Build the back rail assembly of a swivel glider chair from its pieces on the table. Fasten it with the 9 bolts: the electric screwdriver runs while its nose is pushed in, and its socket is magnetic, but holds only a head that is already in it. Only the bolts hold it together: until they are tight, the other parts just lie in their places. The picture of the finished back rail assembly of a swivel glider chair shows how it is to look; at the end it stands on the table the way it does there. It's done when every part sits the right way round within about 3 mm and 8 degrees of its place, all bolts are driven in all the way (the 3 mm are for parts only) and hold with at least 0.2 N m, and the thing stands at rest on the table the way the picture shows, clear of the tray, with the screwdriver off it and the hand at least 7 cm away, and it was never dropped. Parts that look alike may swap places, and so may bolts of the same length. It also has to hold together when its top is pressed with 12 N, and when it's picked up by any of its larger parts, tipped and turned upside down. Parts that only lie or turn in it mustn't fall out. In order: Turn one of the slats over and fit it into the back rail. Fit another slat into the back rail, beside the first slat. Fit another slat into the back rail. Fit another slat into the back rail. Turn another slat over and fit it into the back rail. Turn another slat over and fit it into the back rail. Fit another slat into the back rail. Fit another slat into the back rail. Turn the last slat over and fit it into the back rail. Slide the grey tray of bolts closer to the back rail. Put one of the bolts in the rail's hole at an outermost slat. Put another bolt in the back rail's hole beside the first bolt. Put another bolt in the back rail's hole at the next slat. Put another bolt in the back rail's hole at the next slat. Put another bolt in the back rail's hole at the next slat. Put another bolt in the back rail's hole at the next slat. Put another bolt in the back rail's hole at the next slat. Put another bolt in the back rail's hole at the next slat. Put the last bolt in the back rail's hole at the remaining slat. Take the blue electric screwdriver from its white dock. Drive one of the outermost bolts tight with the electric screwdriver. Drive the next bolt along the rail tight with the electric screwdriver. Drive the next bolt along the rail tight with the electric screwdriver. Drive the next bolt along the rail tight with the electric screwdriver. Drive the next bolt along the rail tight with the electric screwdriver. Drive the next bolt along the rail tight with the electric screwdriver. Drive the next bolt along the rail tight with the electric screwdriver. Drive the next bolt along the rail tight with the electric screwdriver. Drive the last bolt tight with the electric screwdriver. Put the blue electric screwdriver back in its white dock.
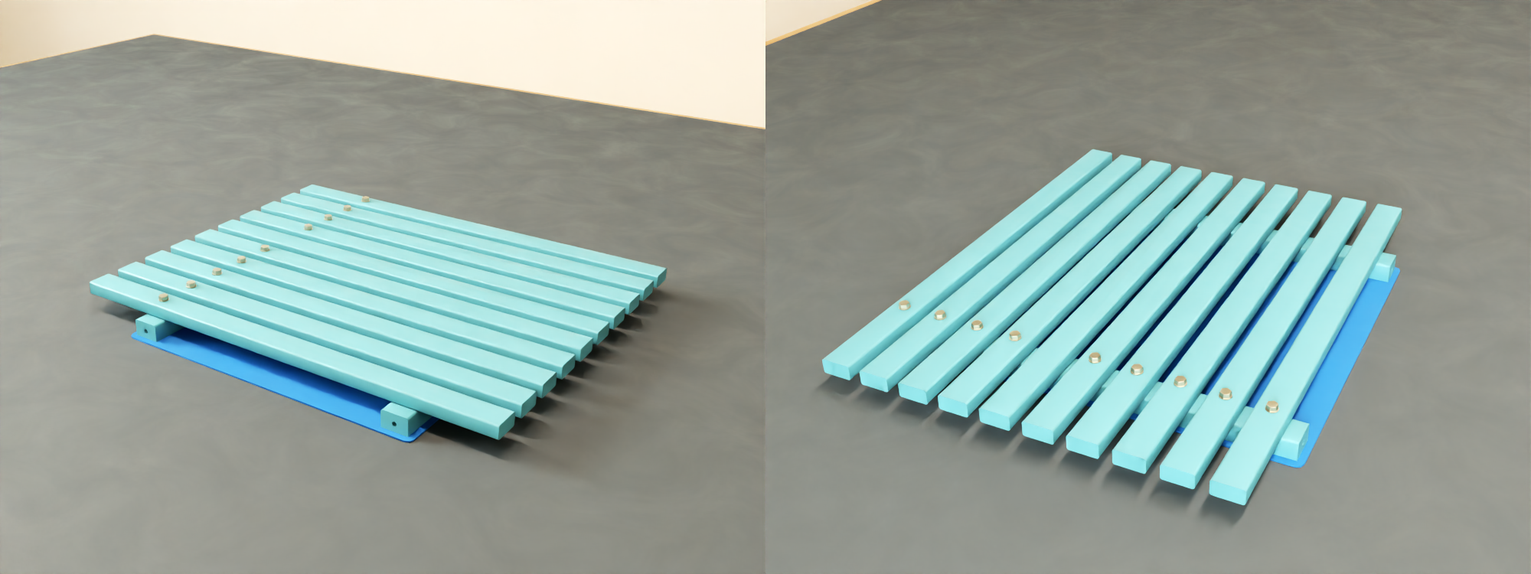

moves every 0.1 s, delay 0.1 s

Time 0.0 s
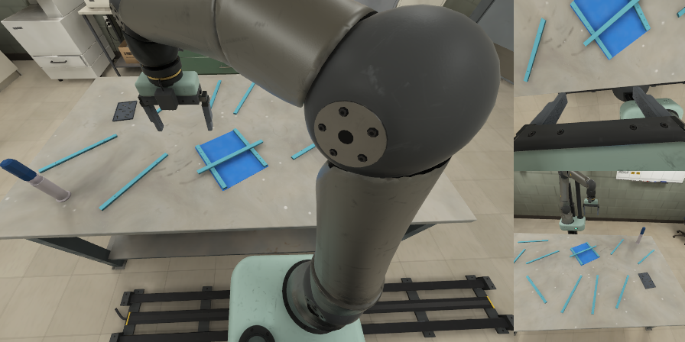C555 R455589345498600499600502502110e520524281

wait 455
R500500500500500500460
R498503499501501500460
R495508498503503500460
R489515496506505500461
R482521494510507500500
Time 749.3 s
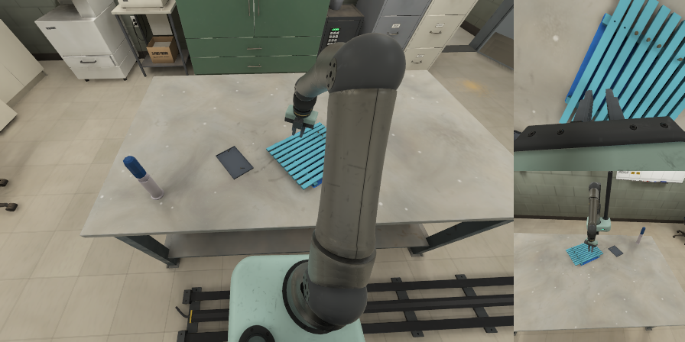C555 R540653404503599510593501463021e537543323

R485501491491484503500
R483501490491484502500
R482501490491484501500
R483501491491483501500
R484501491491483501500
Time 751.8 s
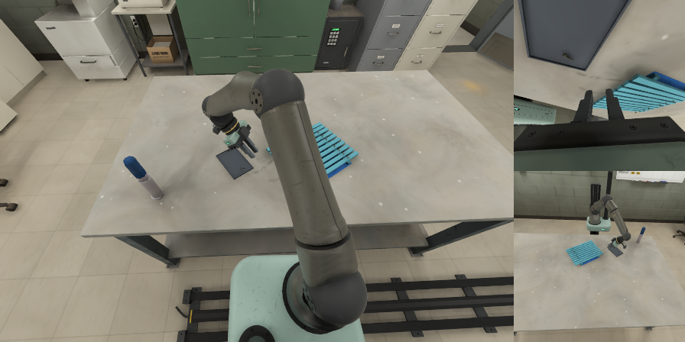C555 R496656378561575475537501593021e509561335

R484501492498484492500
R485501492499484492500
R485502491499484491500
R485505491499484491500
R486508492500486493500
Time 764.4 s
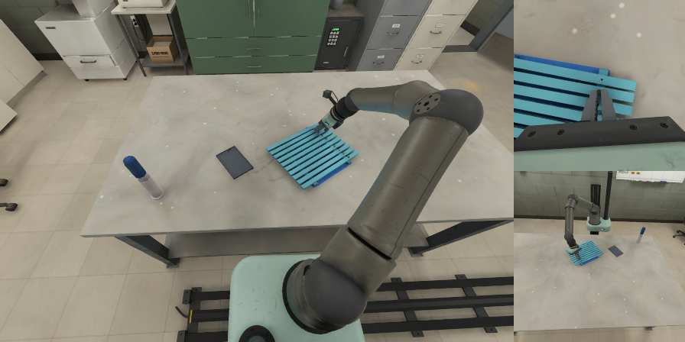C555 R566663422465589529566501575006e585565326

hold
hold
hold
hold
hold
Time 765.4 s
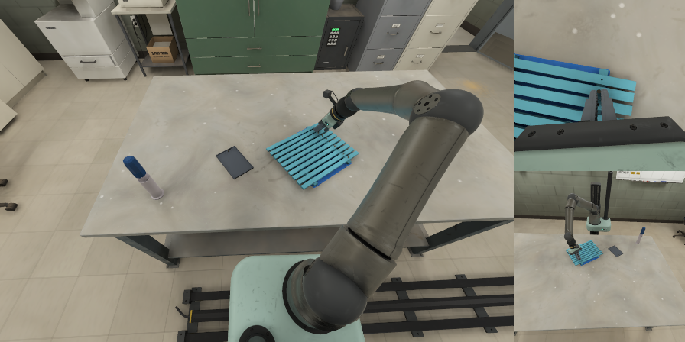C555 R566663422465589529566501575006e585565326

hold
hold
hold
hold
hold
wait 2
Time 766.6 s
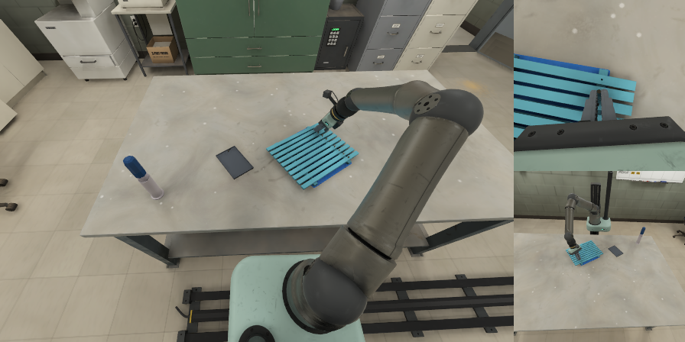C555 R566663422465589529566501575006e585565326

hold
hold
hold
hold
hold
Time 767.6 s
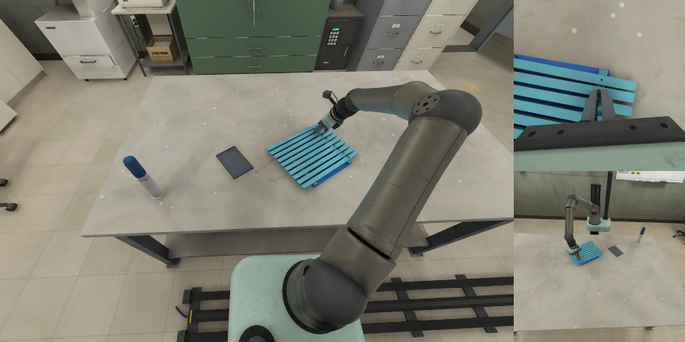C555 R566663422465589529566501575006e585566326

hold
hold
hold
hold
hold
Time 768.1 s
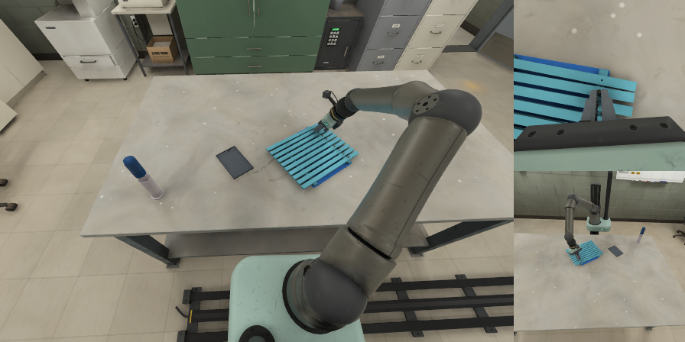C555 R566663422466589529566501575006e585566326

hold
hold
hold
R500500500500500500514
R500500500500500500507
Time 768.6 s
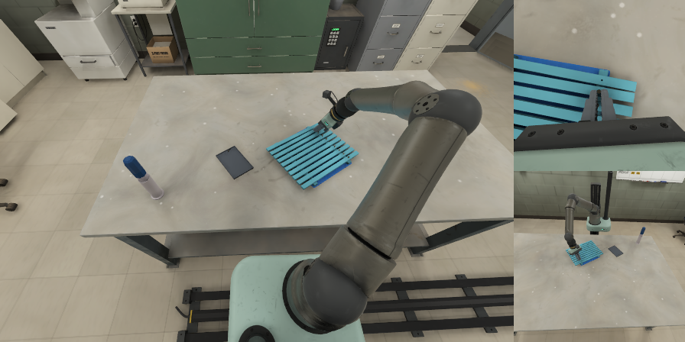C555 R566663422466589529566501575006e585566326

hold
hold
R500498500
R500494500
R500491500
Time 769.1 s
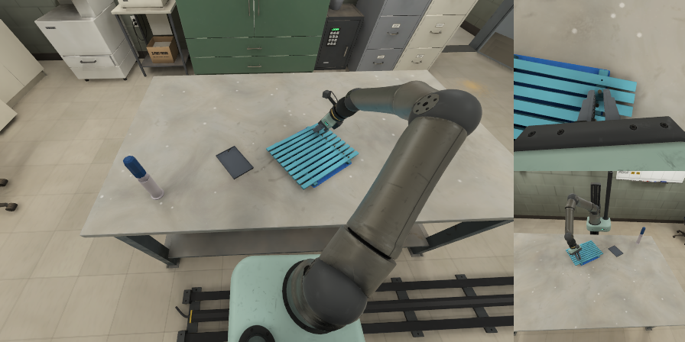C555 R566663422466589529566501575013e585565326

R500490500
R501492501
R501496501
R500499500
hold
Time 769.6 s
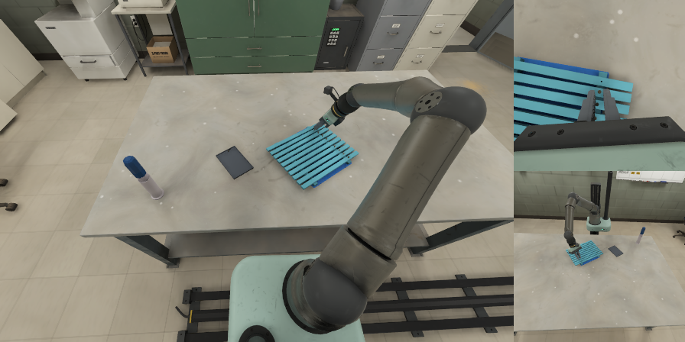C555 R566659422466589529566501575013e585564325

hold
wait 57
R498495500
R494489499499499500500
R485486496498496497500
R477487494496492494504
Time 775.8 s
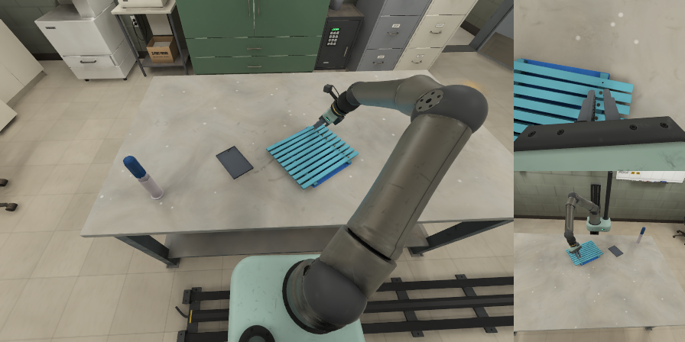C555 R565656422465589529565501576013e584562325

R472490492495488492500
R473496492495486491500
R473500492495486491500
R473502492496486490500
R473501493496486489500
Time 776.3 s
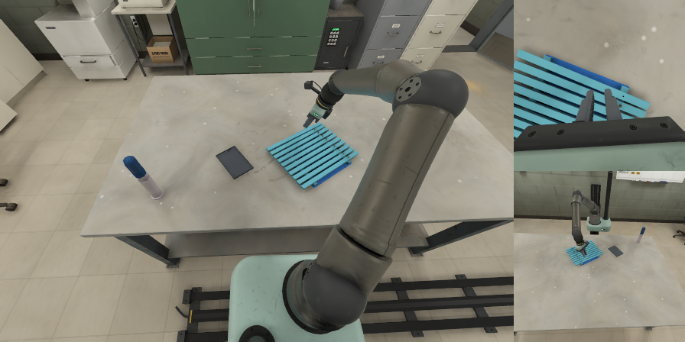C555 R551653418474596514547499588017e572557328

R473500494497486489500
R473501494497486489500
R473501492498485489500
R473501492499485489500
R474501492499486489500
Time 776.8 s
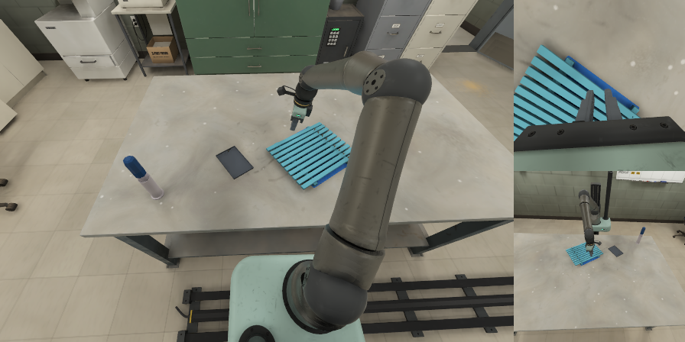C555 R536653414492600505521497598017e558555331

R473501493500486489500e477497503
R473501493500486489500
R473501493501486489500
R473502494502486489500
R473501493503486489500
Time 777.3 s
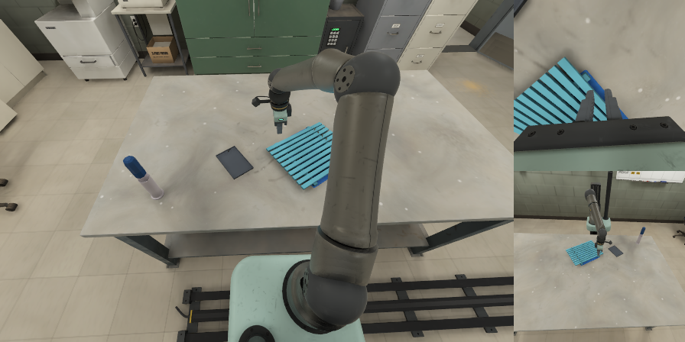C555 R522654410512599505493496600017e544553333

R473501493503486489500
R473500493504486489500
R473500493504486489500
R473500492505486490500
R473501493506486490500
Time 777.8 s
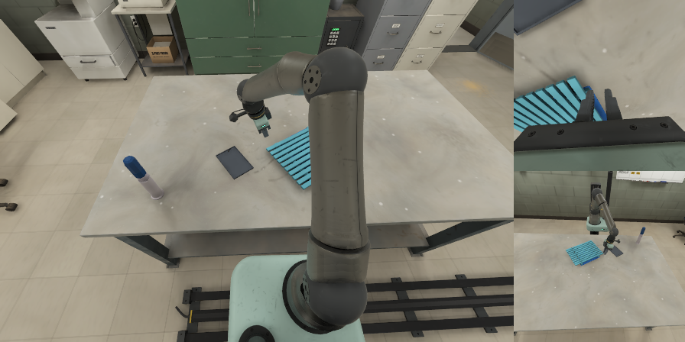C555 R507655406529594517466494594017e530550331

R473501492506486491500
R473501492506486491500
R473501493507486491500
R472502493508486491500
R472502492509486492500
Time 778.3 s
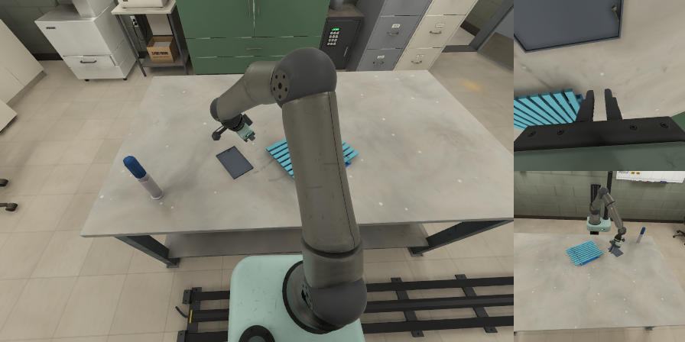C555 R492655402538585537441492580017e516549326

R472502492509486493500
R471502492509486493500
R472502491509487494500e480502493
R474504491509488495500
R477508493508488495500
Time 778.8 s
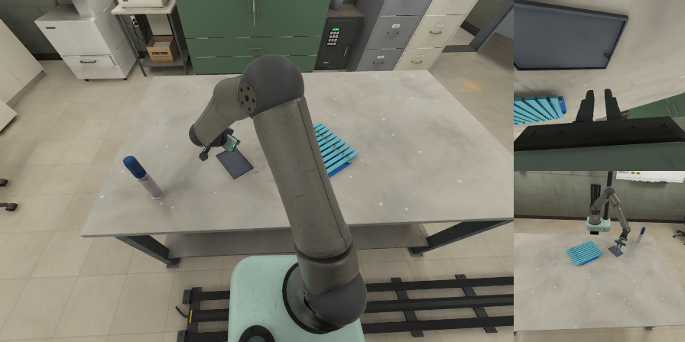C555 R477657397536571560421489560017e504549322

R484513496506492497500
R492515499503496499500
R498511501
hold
R500500500501500500500
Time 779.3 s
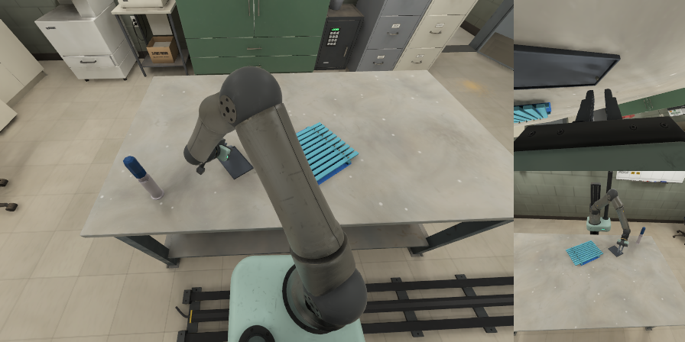C555 R470663396531564570413489549017e496553322

hold
hold
hold
hold
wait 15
R500501500500500500493
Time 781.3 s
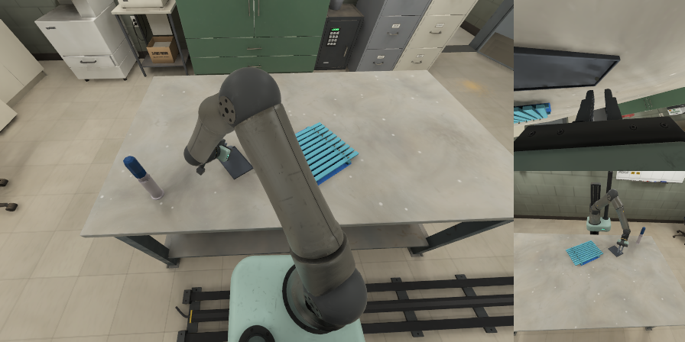C555 R470663396531563571413488549017e496553322

R501506502499499499500
R501510503499498499500
R501511502
R500510500
R499507500
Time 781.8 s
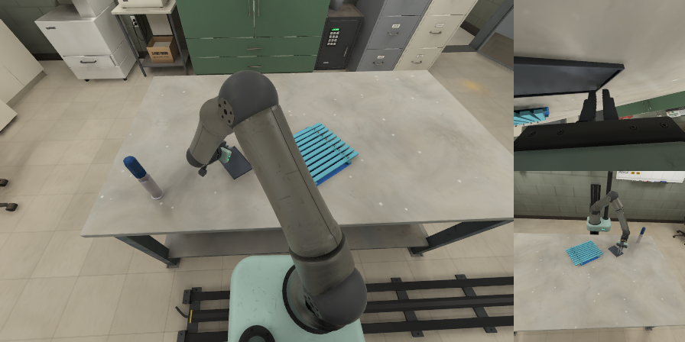C555 R470667396531564571413489547010e495555323

R500504500
R500502500500500500490
hold
hold
hold
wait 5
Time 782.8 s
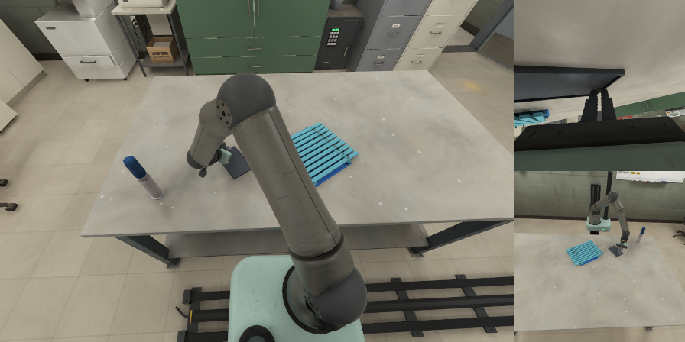C555 R470668396531563571413489547006e494557324

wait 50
R501501500
R502494501
R505485502
R512476504497503501500
R520472505494507503500
R526479507491511505500
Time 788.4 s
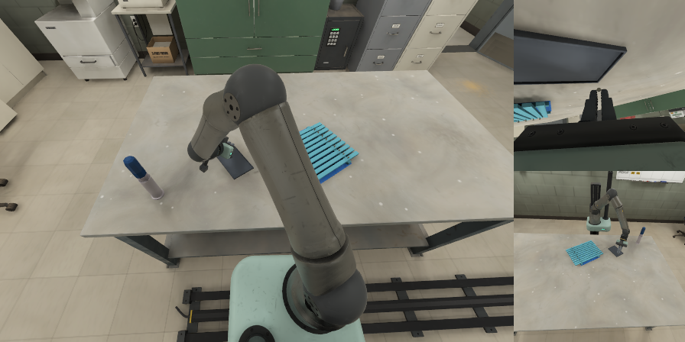C555 R474660398532566568414490550006e498552322

R528489509490514506500
R528496510490515507500
R528498509490514507500
R527499509490514508500
R526500509491514509500
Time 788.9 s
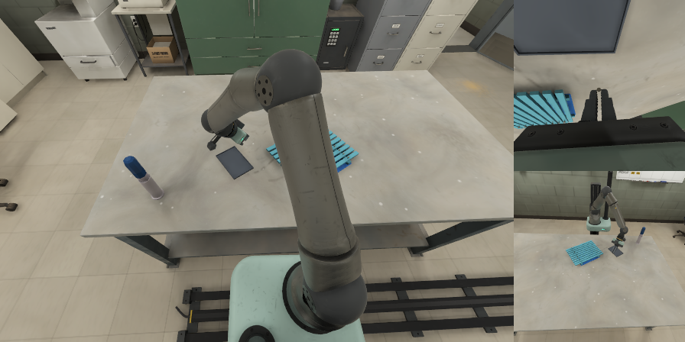C555 R489655402538581545431491572006e511548324

R527500508492514509500
R528501508492515509500
R529501509492515510500
R528501509493514510500e530506511
R527500508494514511500
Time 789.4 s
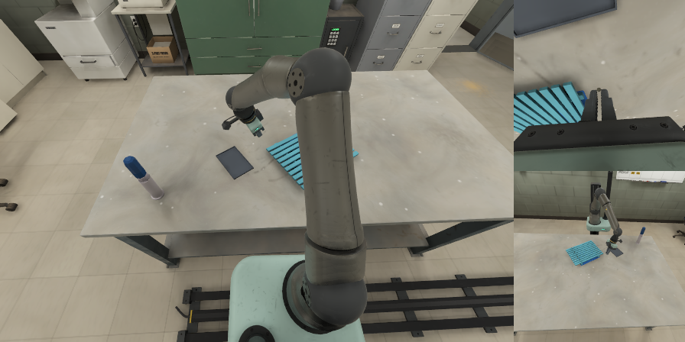C555 R504656407531592522455494589006e524550330

R527500508495514511500
R527500508496514511500
R527500509496515511500
R527499509496515512500
R527500508497514512500
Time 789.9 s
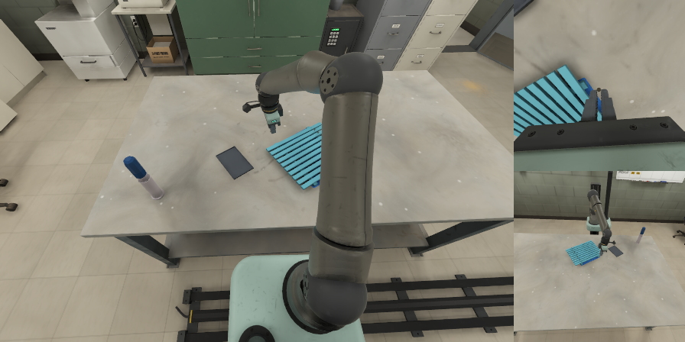C555 R518655412515599507483495598006e540554334

R527500508498514512500
R525500509499515512500
R526500508500515512500
R527500508501514512500
R527499508501514512500
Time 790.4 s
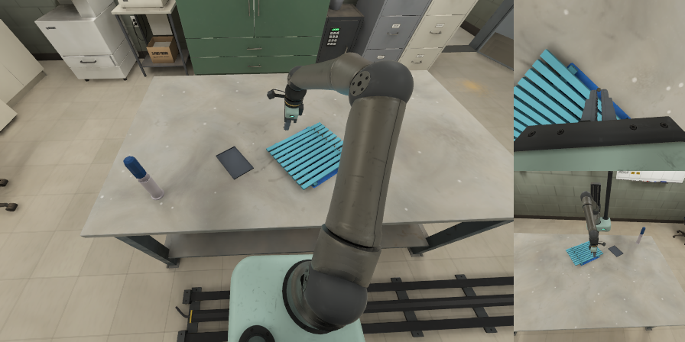C555 R533655416493600504511497599006e555557335

R527500509501515512500
R527499509502515512500
R527499509503514512500
R527499508504514512500
R526500508504515511500
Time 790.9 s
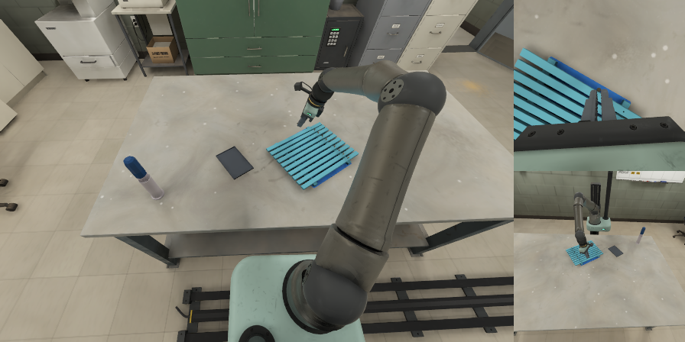C555 R548655421473595512539499592006e570561332

R527499508505515510500
R526501509506514510500
R524506507506513510500
R520512506505512508500
R512515503503507505500
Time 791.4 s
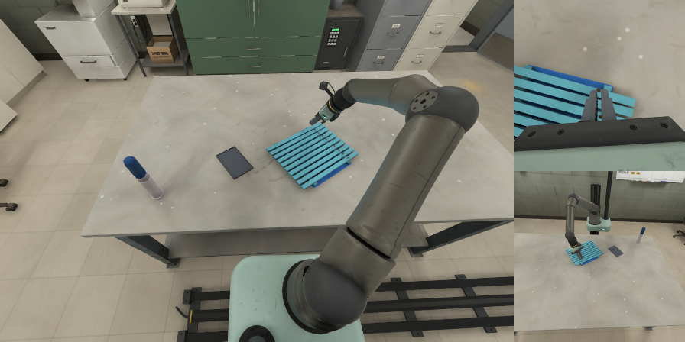C555 R561656425461587530562501579006e583564327

R505516501502503502500
R501510500
hold
R500500500
hold
hold
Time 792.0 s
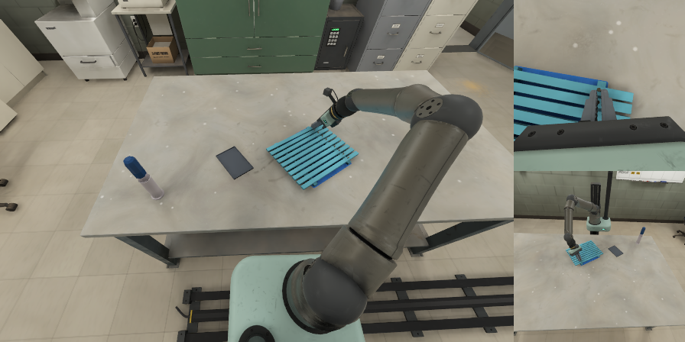C555 R564661426460585534566501576006e588568326

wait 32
R500502500
R500503501
R500504501
R500504501
hold
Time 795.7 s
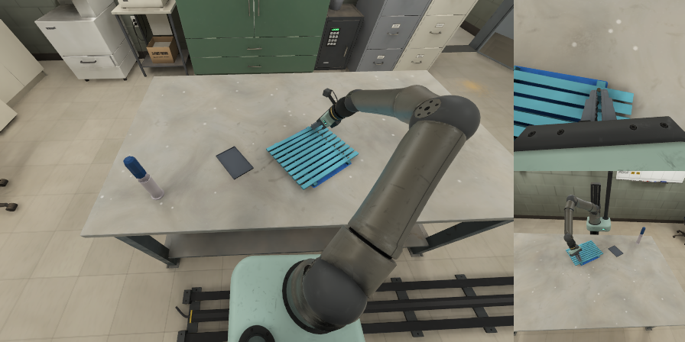C555 R564663426460585534566501576006e588569327

R500501500
hold
hold
hold
hold
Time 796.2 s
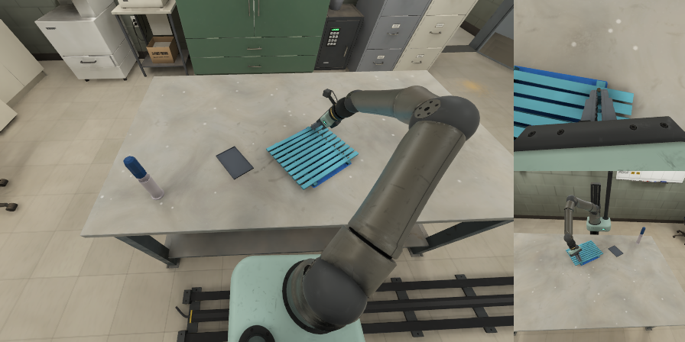C555 R564663426460585535566500576006e588569327

hold
hold
hold
hold
hold
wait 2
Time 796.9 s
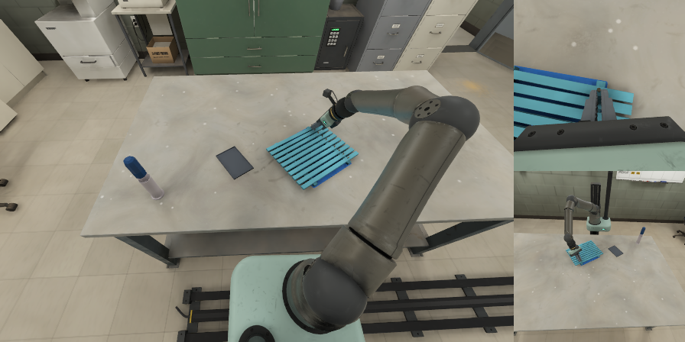C555 R564663426460585535566501576006e588569327

hold
hold
hold
hold
hold
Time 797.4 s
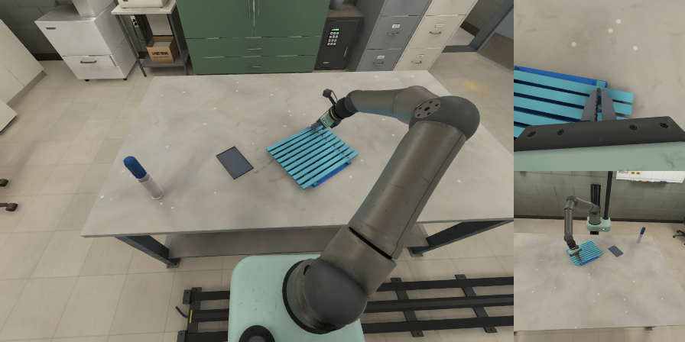C555 R564663426460585535566500576006e588569327

hold
hold
hold
hold
hold
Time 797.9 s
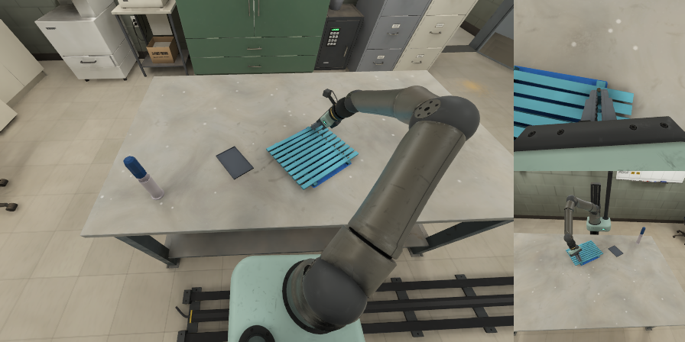C555 R564663426460585535566501576006e588569327

hold
hold
hold
hold
hold
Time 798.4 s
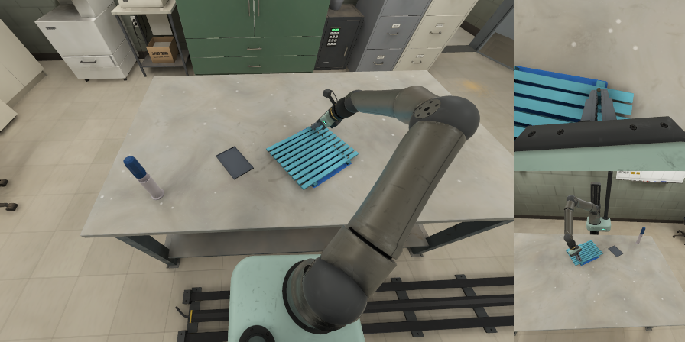C555 R564663426460585535566501576006e588569327

hold
hold
hold
hold
hold
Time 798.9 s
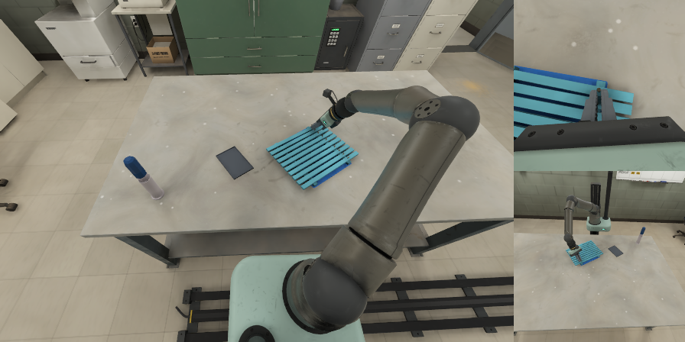C555 R564663426460585535566501576006e588569327

hold
R500502500
R500503500
R500504500
R499504501
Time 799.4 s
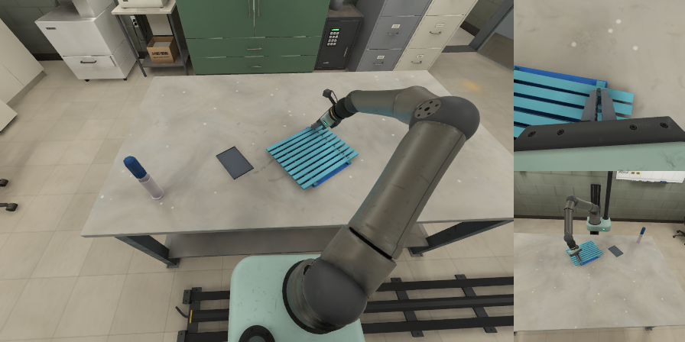C555 R564663426459585535566500576006e588569327

R499504502
R498504503
hold
R498504502
hold
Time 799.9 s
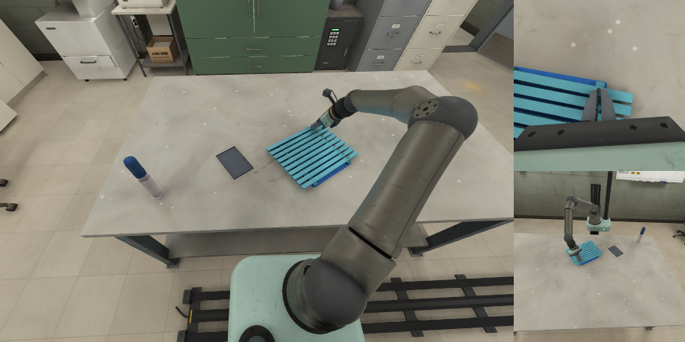C555 R564663427460585535566500576005e588570327

hold
hold
R498503501
R498500501
R498498501
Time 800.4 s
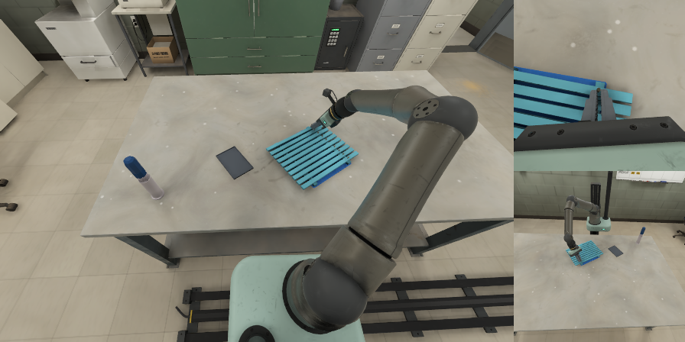C555 R564663427460585535566500575005e588570327

R499498501
hold
hold
hold
hold
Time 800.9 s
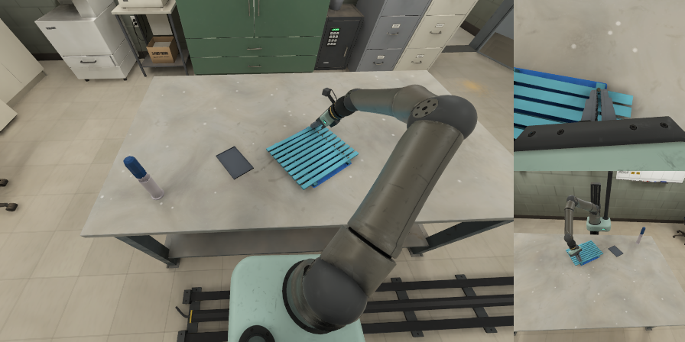C555 R563662427460585534565501576005e587569327

hold
hold
hold
hold
hold
